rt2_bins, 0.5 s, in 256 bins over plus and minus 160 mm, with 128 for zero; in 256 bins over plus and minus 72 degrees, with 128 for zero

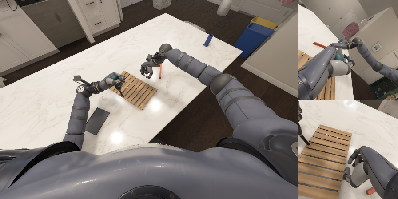R 564 12 66, -37 14 -92, 70 69 -18, 4, tips 18 33 107, 18 61 108, 6 44 74, -10 41 66, -21 39 60. L 432 109 187, -34 -94 2, -94 34 -9, 0, tips 36 -65 102, 20 -37 70, 6 -35 69, -9 -31 66, -21 -30 63. Base. Camera 113 -2 599, 47 -1 -88, -2 -100 0

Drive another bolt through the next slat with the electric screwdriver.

0 128 128 128 128 128 128 245 128 128 128 128 128 128 128 128 128 128 128 128 128 128 128 129 128 127 128 128 128 255 128 128 128 128 128 128 128 128 128 128 128 127 128 128 128 128 128 128
